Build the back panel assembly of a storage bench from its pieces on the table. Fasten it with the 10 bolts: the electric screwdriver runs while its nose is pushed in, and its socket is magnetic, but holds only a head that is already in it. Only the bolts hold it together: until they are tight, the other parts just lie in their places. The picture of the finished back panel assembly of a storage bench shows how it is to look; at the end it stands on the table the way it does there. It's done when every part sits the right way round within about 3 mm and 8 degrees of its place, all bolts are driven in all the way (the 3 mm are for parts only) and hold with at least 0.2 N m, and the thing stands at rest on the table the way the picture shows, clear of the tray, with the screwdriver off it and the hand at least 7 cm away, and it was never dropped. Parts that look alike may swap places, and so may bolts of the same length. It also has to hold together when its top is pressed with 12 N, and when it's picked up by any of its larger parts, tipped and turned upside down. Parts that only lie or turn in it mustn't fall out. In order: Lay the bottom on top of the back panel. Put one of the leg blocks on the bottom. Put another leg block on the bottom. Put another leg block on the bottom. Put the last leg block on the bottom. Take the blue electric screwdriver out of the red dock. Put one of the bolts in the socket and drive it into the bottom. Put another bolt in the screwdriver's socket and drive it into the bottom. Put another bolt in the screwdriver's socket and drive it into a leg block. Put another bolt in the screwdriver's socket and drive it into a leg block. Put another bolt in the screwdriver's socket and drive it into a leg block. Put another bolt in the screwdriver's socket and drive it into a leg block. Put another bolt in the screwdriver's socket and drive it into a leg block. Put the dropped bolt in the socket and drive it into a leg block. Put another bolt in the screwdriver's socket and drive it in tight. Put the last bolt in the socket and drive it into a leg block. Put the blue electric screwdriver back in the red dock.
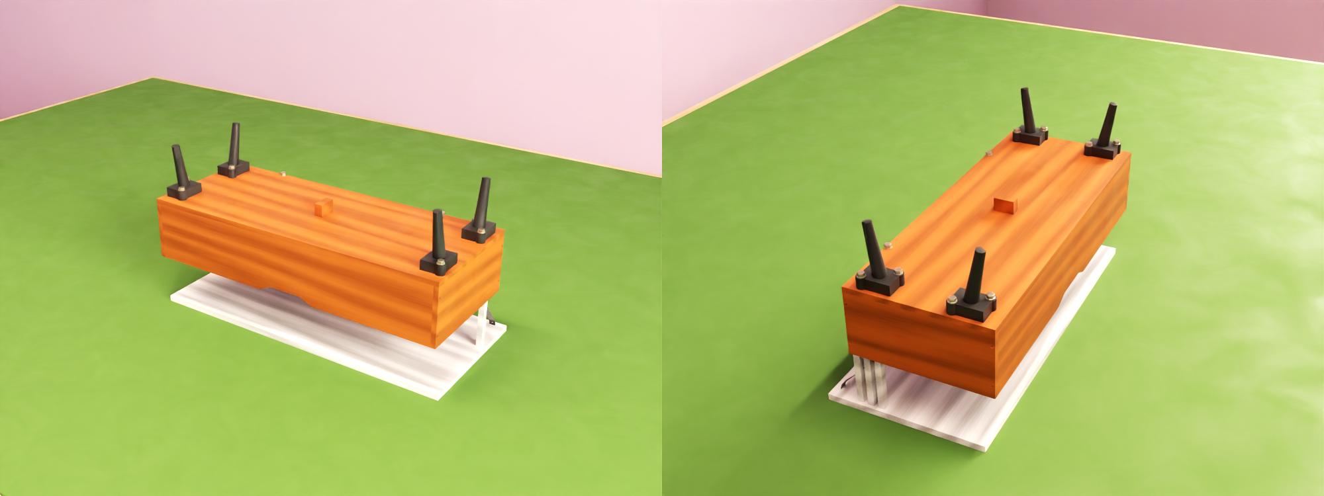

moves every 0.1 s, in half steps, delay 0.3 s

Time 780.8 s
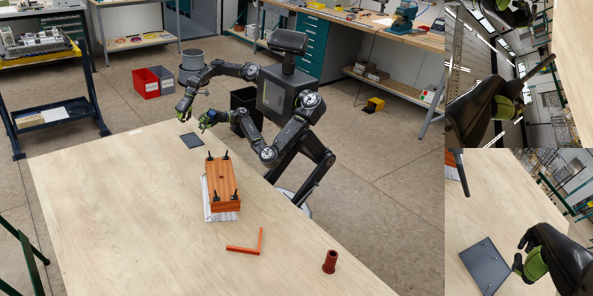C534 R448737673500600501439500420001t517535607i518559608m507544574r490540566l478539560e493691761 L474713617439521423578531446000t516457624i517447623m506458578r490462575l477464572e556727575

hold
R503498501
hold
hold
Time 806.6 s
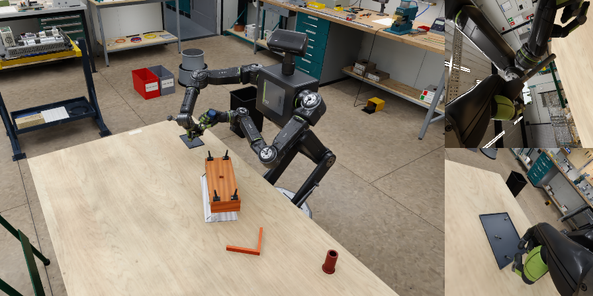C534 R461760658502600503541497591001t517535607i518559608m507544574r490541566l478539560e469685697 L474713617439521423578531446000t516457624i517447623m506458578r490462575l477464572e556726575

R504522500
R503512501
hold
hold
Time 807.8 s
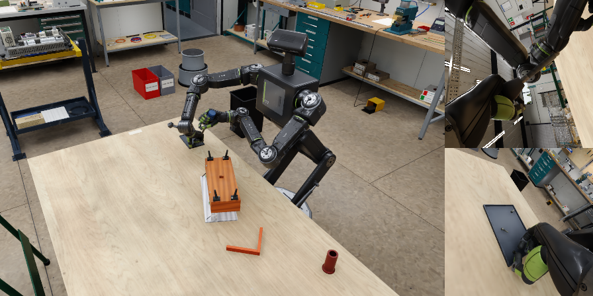C534 R461769658501600503540496591001t518535606i518559608m507544574r490541566l478539560e469690696 L474713617439521423578531446000t516457624i517447623m506458578r490462575l477464572e556726575

R507500503500538500500
R507500503500530500500
R503500501500516500500
hold
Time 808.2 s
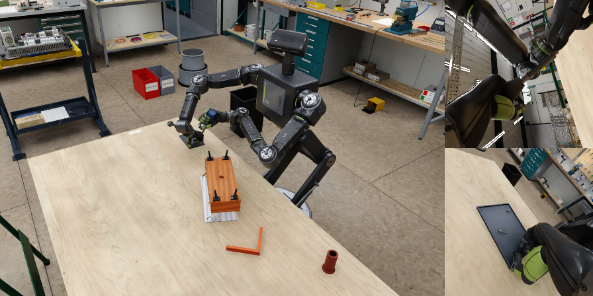C534 R461769658502600503554496584002t518535606i518559608m507544574r490541566l478539560e469691697 L474713617439521423578531446000t516457624i517447623m506458578r490462575l477464572e556726575

R502500499t499500500
hold
R503500501
hold
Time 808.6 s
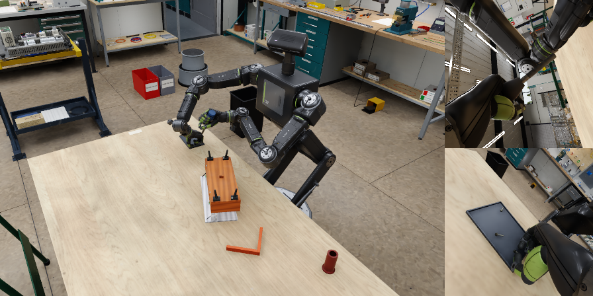C534 R462769658503600503565496576002t518535606i518559608m507544574r490541566l478539560e470692698 L474713617439521423578531446000t516457624i517447623m506458578r490462575l477464572e556726575

hold
Rt500504500i501495500
Ri500495500
hold
Rt500503500i500496500
hold
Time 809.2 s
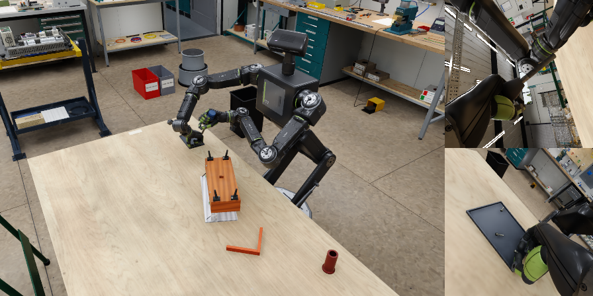C534 R461769658502600503565496576000t518536606i519557608m507544574r490541566l478539560e470692698 L474713617439521423578531446000t516457624i517447623m506458578r490462575l477464572e556726575

Rt500498500i500499500
Rt500500499i500498499m500500499r500500499l501500499
Rt501503498i501496498m500500497r500500497l501500497
hold
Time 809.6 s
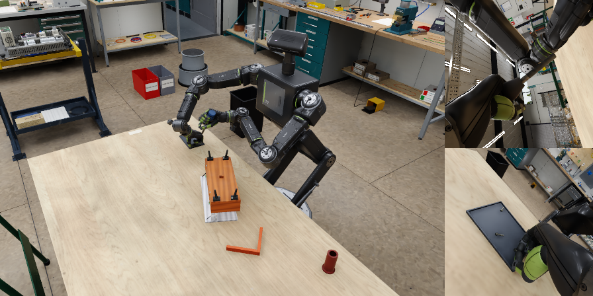C534 R461769658502600503565496576000t518539606i519553608m507544574r490541566l478539560e470692698 L474713617439521423578531446000t516457624i517447623m506458578r490462575l477464572e556726575

Rm500500497r500500497
Rt500504498i500496498m500500497r500500497l500500498
Rm500500497l501500498e521586523
Rm500500497r500500497l501501498
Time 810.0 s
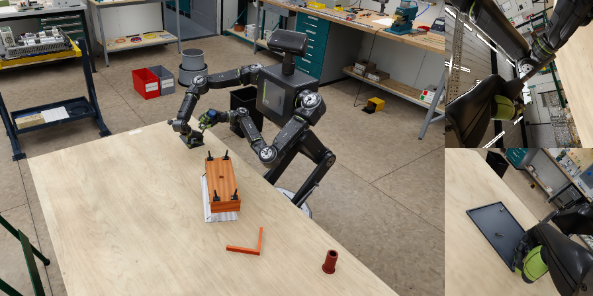C534 R462769658503600503565496576000t518538606i520552607m507544572r490540563l479539557e470692698 L474713617439521423578531446000t516457624i517447623m506458578r490462575l477464572e556726575

Ri501496498m500500497r500500497l501501498
R501498502m500500497l500500498
R502488499m500500497r500501497l500500498e497486499
R502476499t500503499i500497498r500501498l500501499e493474500
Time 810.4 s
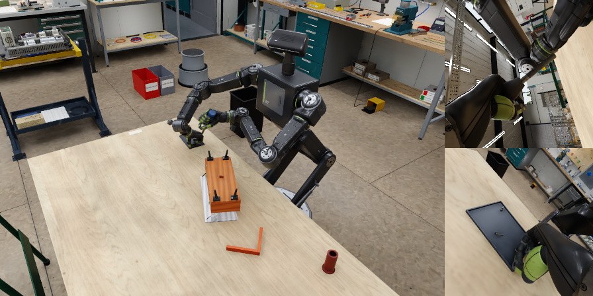C534 R462769659503600503565496576000t518538605i519551607m507544568r490540560l479540555e472702701 L474713617439521423578531446000t516457624i517447623m506458578r490462575l477464572e556727575

R502480499l500501499
Rt501504499i501496498m500501499r499502499
R503496501l500501499
Rm500501499
